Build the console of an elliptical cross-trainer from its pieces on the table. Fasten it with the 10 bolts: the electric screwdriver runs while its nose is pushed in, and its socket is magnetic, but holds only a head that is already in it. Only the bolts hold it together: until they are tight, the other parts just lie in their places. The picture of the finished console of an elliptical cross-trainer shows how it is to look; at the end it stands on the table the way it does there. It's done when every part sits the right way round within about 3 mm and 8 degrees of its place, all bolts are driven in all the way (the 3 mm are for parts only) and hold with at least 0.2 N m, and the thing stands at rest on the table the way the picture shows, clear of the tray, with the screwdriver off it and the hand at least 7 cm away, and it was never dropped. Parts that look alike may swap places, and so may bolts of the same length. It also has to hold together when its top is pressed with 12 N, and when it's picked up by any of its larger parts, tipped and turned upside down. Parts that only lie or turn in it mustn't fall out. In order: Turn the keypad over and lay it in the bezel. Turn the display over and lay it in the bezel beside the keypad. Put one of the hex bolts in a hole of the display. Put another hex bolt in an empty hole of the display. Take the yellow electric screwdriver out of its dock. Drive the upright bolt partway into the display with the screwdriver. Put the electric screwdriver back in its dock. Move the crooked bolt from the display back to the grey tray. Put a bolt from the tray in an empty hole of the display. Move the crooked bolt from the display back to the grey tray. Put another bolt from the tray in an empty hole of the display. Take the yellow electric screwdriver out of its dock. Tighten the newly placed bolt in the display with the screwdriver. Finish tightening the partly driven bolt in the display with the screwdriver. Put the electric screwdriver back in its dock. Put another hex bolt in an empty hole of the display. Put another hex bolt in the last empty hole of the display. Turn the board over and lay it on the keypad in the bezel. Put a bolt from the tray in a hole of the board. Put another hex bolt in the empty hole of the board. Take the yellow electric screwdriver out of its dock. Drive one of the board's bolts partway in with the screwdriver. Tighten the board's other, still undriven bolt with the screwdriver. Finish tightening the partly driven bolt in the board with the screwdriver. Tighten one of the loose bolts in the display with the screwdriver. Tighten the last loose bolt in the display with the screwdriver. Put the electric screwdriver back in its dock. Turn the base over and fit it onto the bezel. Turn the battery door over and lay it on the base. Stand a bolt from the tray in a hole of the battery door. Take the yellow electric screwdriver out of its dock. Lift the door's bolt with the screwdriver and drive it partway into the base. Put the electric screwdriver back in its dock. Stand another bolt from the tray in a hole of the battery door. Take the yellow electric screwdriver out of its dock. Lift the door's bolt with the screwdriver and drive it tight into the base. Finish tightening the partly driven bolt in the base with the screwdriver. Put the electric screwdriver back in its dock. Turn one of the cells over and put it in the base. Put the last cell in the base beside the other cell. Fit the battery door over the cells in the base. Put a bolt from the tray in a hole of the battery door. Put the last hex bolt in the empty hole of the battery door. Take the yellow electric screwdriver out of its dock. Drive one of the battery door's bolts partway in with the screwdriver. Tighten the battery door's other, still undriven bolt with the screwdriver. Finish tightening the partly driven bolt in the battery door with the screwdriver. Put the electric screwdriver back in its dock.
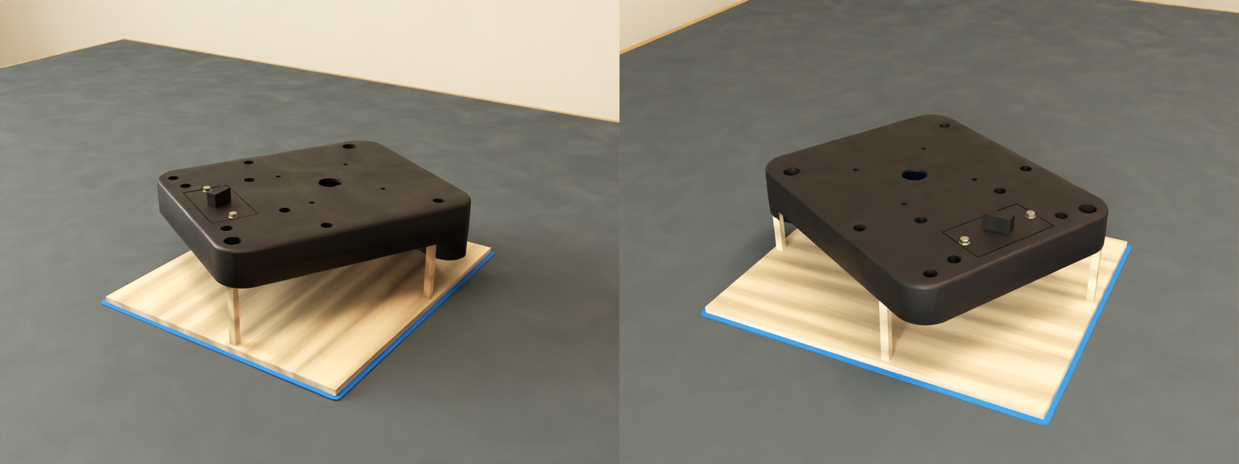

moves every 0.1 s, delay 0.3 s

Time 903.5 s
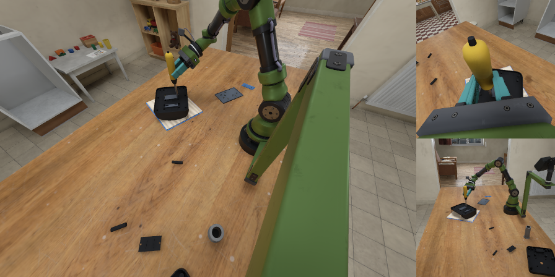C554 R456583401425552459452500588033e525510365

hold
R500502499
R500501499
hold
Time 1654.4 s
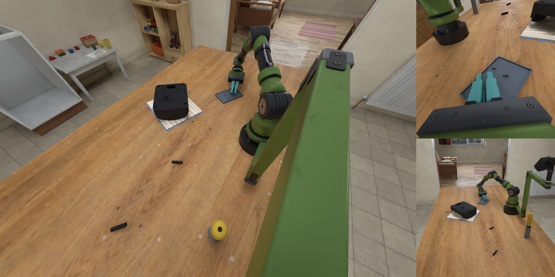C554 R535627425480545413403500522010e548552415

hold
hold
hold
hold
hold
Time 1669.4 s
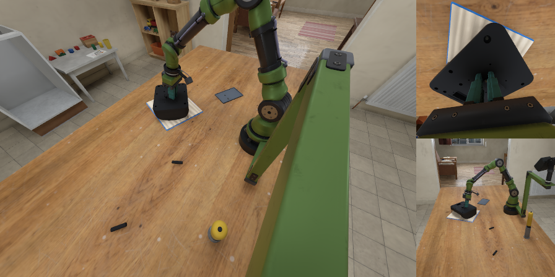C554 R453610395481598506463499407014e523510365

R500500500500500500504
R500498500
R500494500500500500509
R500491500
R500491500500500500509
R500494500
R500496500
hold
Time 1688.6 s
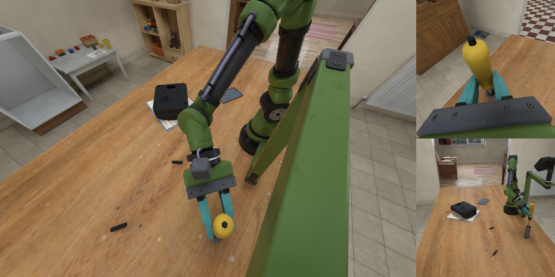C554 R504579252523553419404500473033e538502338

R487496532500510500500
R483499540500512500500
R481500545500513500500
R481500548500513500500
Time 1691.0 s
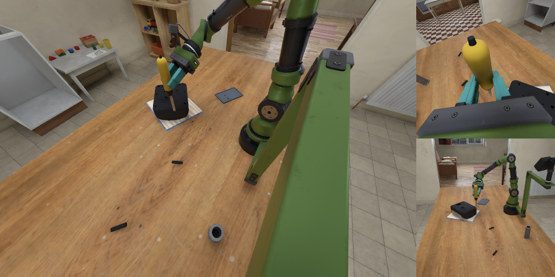C554 R459571365436553444434501575033e545501350

R485500541500512500500
R489505529501508500500
R493509517500505501500
R496510507500503501500
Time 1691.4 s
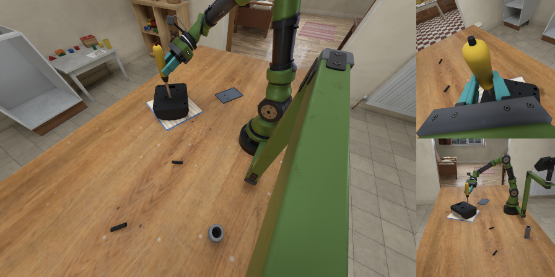C554 R451571387427553458451501587033e538503358

R498509502
R499506500
R499504500
R500502500
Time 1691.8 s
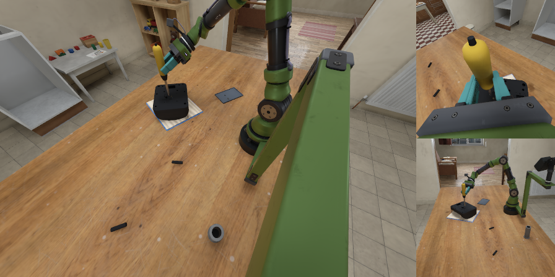C554 R448575394424553463457500590033e534505362

hold
hold
hold
hold
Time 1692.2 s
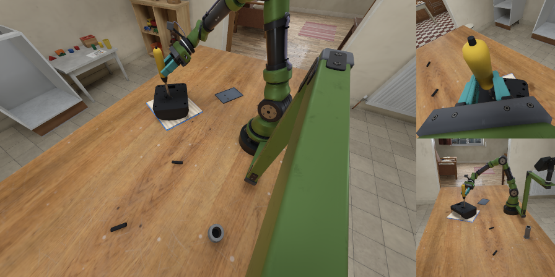C554 R448577394424553463457500590033e533506363

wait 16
R501499501
R503500503
R505502505
R505504506
R504504504
R502503502
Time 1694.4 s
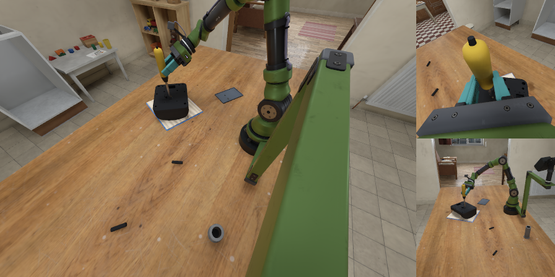C554 R448577395424553463457500590033e533506363

R500502500
R500502500
hold
R500502500
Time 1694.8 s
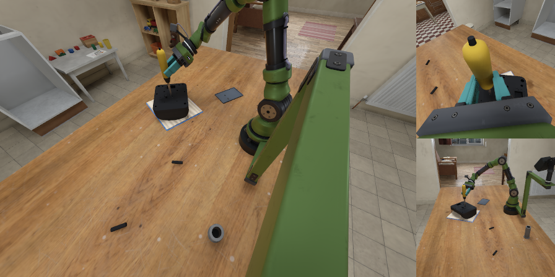C554 R450579396424553463457500590033e533506364

R500502500
R501502500
hold
hold
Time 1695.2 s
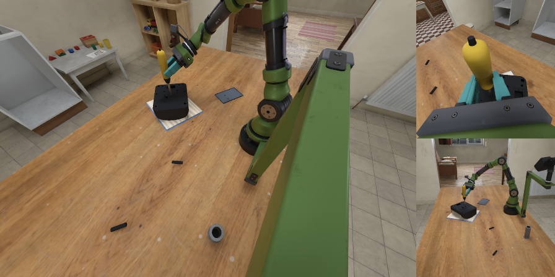C554 R450579396423553463457500590033e533507365

hold
R500501500
hold
R500500500
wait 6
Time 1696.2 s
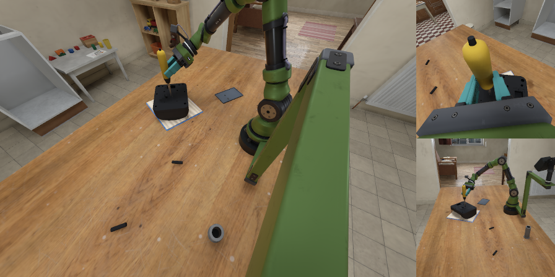C554 R450579396423553463457500590033e533507365

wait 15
R499499500
R500496499
R500492499
R499490500
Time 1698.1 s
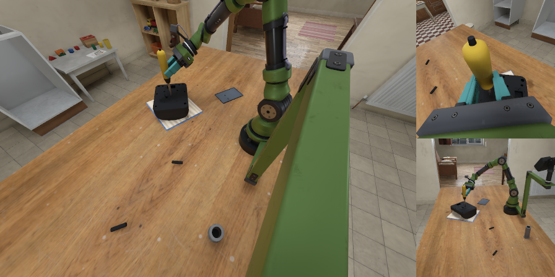C554 R450579396424553463457500590033e533507365

R499490501
R499490501
R497493502
R494497503
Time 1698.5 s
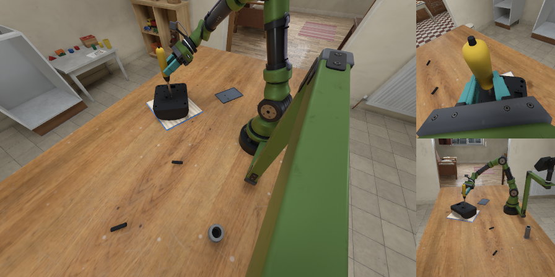C554 R450576396424553463457500590033e533506364

R493499503
R494499503
R496500503
R498501502
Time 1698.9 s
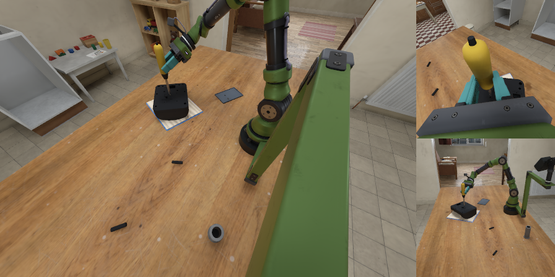C554 R448574397424553463457500590033e533506364

hold
hold
hold
hold
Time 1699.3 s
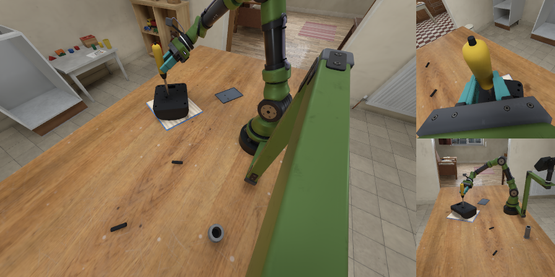C554 R446575398424553463457500590033e532507365

hold
hold
hold
hold
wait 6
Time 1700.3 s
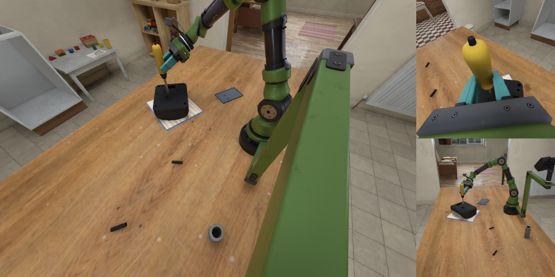C554 R446575398424553463457500590033e532507365

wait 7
R499499501
R496498505
R492498510
R485498518
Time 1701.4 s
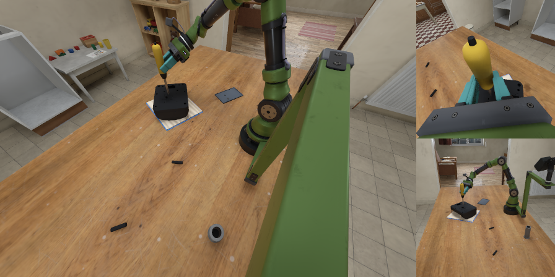C554 R446575398424553463457500590033e532507365

R479498526
R475496532
R474496533
R477498528
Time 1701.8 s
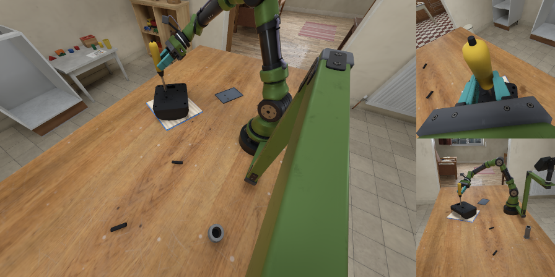C554 R441574404424553463456500590033e528509368

R483500521
R489500514
R493501508
R496502505501500500500
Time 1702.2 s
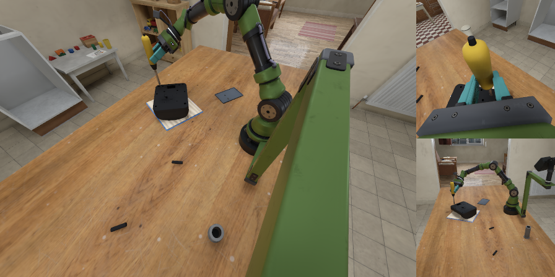C554 R431573417424553463456501590033e519518378

R498503503
R500505501
R500507500
R501507501
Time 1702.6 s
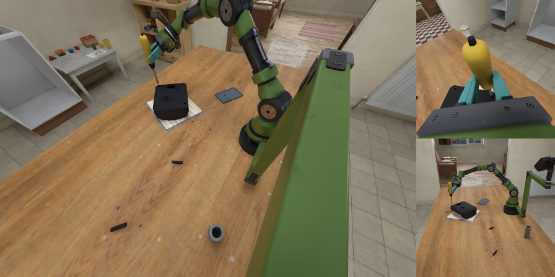C554 R428574420424554463456500590033e517522381

R501506501
R500505501
R500504500
hold
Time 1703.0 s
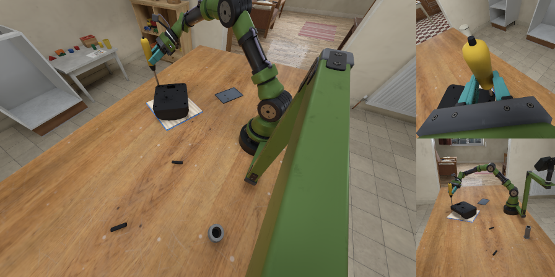C554 R428577420424554463457500590033e516523382

hold
hold
hold
hold
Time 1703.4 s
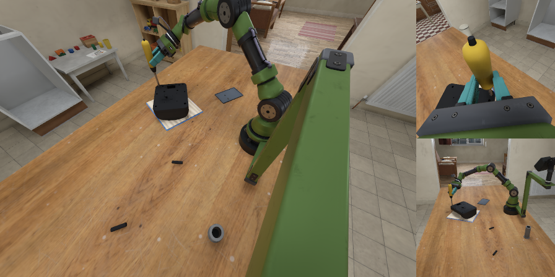C554 R428579420424554463457500590033e516524382

hold
hold
hold
hold
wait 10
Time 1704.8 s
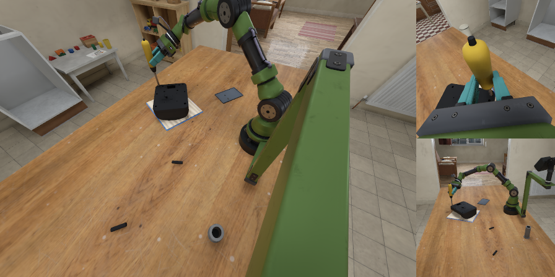C554 R428579420424554463457500590033e516524382

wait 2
R499501500
R499502500
R499502500
R500502501
R501502501
